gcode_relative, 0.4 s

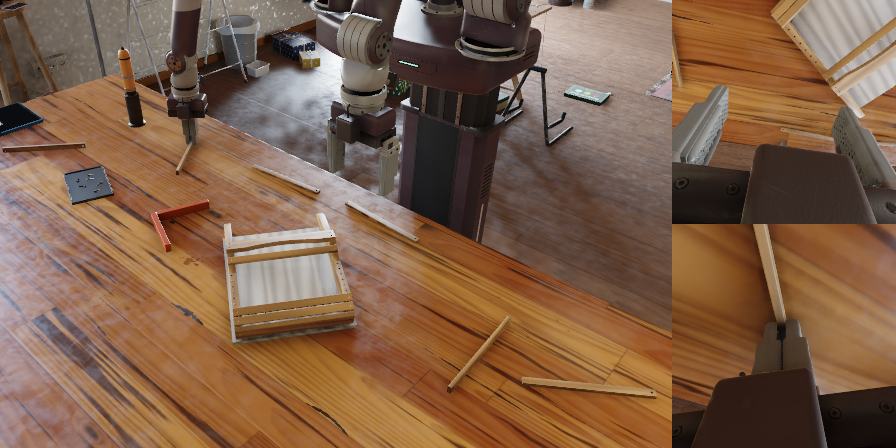R 238 -560 19, 1 -1 -100, 63 -78 1, 6. L 429 185 292, 0 0 -100, 0 -100 0, 94. Base. Camera 1120 745 825, -61 -54 -58, -67 75 0

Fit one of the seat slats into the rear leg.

T1 G91 G1 X7.5 Y34.4 Z22.8 A3.0 B0.3 C-2.6 S0.0
T2 G91 G1 X1.7 Y-7.1 Z8.3 A-2.3 B0.3 C9.6 S90.7
